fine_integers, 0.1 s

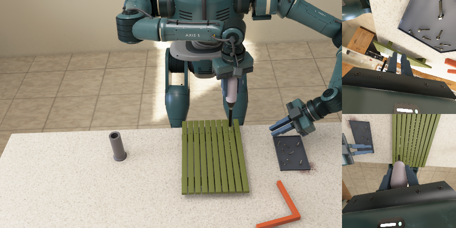R 423 78 239, 1 0 -100, 31 -95 0, 34. L 438 224 71, 2 -79 -61, 97 17 -19, 12. Base. Camera 1299 -4 986, -72 -9 -69, -5 100 -8
42264,7816,23884,-31025,-4877,-83,3373,43828,22409,7053,14601,19171,-9243,1169,0,0,0

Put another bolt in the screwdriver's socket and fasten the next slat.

42182,2571,23984,-31222,-3383,54,41,44829,24113,7262,14915,22074,-7446,1169,-1,2,1
